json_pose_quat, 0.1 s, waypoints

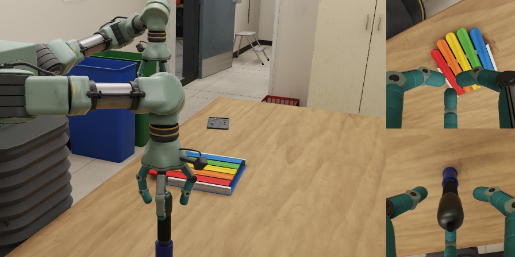R 607 -96 950, 1 -1 -100, -67 -74 0, 71, tips 0 -44 147, 37 22 147, -37 22 147. L 330 435 1052, 0 0 -100, -9 100 0, 16, tips 0 16 133, 14 -8 133, -14 -8 133. Base. Camera 962 -856 1421, -34 88 -34, 93 37 2
{"right": {"position": [0.607, -0.096, 0.950], "rotation": [0.003, 0.933, -0.361, 0.007], "gripper": 0.071, "thumb": [0.000, -0.044, 0.147], "index": [0.037, 0.022, 0.147], "middle": [-0.037, 0.022, 0.147]}, "left": {"position": [0.330, 0.435, 1.052], "rotation": [0.001, 0.047, -0.999, 0.002], "gripper": 0.016, "thumb": [0.000, 0.016, 0.133], "index": [0.014, -0.008, 0.133], "middle": [-0.014, -0.008, 0.133]}, "base": [0.000, 0.000, 0.000]}

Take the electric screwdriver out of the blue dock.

{"right": {"position": [0.607, -0.097, 0.951], "rotation": [0.002, 0.934, -0.357, 0.001], "gripper": 0.061, "thumb": [0.000, -0.039, 0.147], "index": [0.034, 0.019, 0.146], "middle": [-0.034, 0.020, 0.146]}, "left": {"position": [0.331, 0.436, 1.052], "index": [0.014, -0.009, 0.133], "middle": [-0.014, -0.009, 0.133]}, "base": [0.000, -0.001, 0.000]}
